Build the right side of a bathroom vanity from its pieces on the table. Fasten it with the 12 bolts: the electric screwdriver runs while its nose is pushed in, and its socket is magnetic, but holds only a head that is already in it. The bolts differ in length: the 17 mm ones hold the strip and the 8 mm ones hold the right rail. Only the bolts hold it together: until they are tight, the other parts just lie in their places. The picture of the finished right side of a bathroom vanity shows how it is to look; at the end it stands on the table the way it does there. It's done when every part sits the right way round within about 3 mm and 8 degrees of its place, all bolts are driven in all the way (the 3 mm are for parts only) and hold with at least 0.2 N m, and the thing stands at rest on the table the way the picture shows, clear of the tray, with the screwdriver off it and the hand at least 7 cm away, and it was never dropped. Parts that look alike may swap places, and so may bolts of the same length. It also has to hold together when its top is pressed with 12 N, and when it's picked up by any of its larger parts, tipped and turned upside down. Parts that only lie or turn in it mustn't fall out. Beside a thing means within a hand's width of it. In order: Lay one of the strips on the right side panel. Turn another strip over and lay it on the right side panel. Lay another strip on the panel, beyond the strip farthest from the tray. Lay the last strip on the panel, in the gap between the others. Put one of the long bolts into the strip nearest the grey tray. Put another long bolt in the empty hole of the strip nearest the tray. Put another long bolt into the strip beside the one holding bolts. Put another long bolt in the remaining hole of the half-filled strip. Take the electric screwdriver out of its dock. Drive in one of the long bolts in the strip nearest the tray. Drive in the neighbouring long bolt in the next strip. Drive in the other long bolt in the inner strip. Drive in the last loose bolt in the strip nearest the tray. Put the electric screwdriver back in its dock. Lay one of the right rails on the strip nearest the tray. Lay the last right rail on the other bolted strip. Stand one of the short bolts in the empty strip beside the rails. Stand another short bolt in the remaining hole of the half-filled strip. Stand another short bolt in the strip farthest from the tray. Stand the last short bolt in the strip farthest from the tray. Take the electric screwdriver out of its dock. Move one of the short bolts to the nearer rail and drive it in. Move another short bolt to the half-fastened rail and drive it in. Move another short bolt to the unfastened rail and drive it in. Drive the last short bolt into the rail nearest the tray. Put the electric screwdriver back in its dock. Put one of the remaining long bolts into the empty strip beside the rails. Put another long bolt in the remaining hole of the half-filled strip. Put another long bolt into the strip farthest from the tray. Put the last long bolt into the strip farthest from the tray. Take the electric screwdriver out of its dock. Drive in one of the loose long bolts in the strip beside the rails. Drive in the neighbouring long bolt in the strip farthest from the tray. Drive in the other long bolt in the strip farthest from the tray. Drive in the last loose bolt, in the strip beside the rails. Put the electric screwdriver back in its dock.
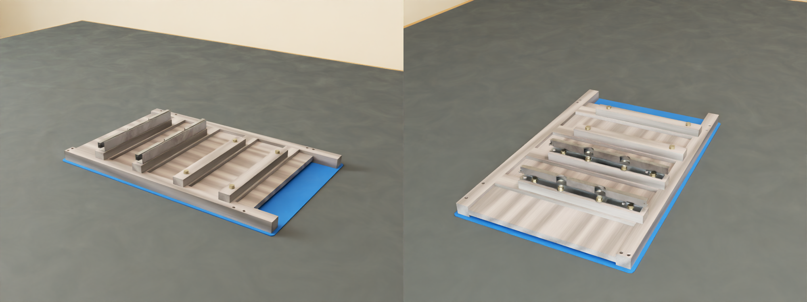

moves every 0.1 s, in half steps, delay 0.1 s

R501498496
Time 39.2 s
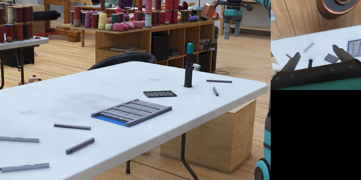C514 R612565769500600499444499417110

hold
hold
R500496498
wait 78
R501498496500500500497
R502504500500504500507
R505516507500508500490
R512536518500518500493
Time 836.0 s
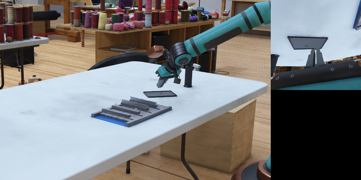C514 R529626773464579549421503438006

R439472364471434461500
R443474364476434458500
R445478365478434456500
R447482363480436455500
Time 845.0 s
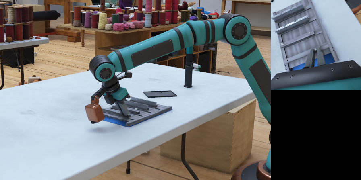C514 R492633682538586536568500427010

R504466501
R504472501
R502480500
R502488500
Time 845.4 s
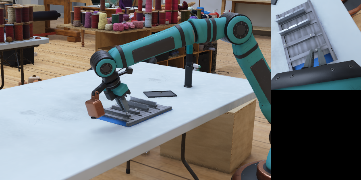C514 R492629682537586535568501427014

R502492500500500500504
hold
hold
R502496500500500500497
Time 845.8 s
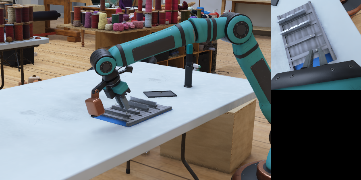C514 R492627682537586535568501427018

hold
hold
hold
hold
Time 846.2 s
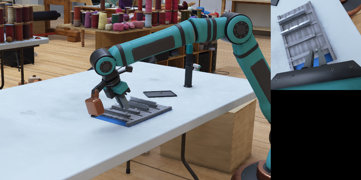C514 R492627682537586535568501427015

hold
hold
hold
hold
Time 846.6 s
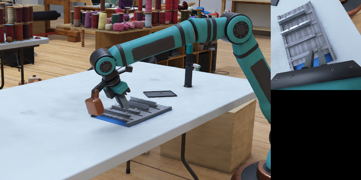C514 R492627682537586535568501427015

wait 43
R504496503
R505484507500502502500
R508470513497508504500
R519468535490520513500
R529476561485536522500
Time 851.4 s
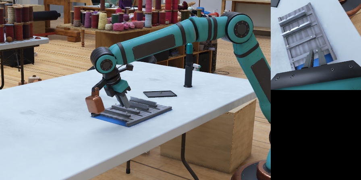C514 R492625683537586534567501425015

R542486587479552531500
R547492606478562539500
R550496614479566543500
R551496621485568548500
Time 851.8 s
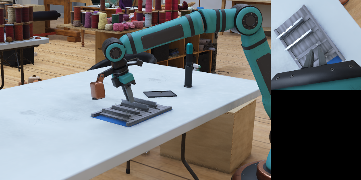C514 R498624697529594516544502410015

R550496625491570549500
R550498629496570552500
R550500631503568551500
R549500633509568552503
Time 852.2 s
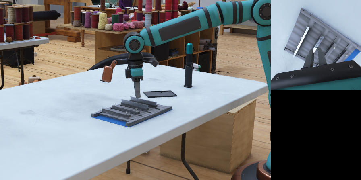C514 R505624716506600504507503400015

R549502635511568550500
R549502637515568551496
R549504637517568551500
R551504637519568549497
